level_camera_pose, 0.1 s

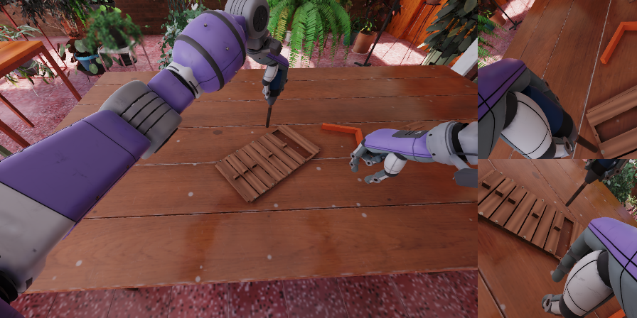R 276 341 246, 0 100 0, -53 0 85, 9, tips 15 30 124, 15 64 125, 7 44 74, -10 40 66. L 99 304 510, -2 100 -4, -73 -4 -68, 27, tips 16 -27 124, 21 -69 125, 4 -68 124, -12 -65 122. Base. Head 13 50. Camera 474, 0 77 64, 100 0 0
R569585311500600500447500585009t500500500i500500500m500500500r500500500 L525576377498600496427496432027t500500500i500500500m500500500r500500500 B500500500 E500500

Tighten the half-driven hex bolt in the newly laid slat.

R569585311500600501447500585009t500501500i500499500 L525576377498600496426496432012t503466486i499520494m501509497 E499500
